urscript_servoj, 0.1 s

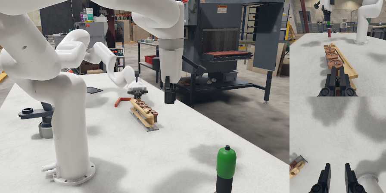R joints 40 -37 -36 145 -23 68 55, 379 -340 979, 1 0 -100, -60 -80 0, 26. L joints -66 72 60 125 23 59 -132, 432 137 846, -27 -96 0, -96 27 0, 6. Camera 37 -1019 1201, 34 90 -29, 94 -35 -1
servoj([0.6895, -0.6464, -0.6249, 2.5332, -0.3940, 1.1804, 0.9591]) # right
rq_move(181) # right
servoj([-1.1453, 1.2490, 1.0397, 2.1785, 0.4101, 1.0331, -2.3059]) # left
rq_move(237) # left

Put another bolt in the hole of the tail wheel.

servoj([-1.1427, 1.2523, 1.0358, 2.1757, 0.4080, 1.0326, -2.3078]) # left
rq_move(239) # left
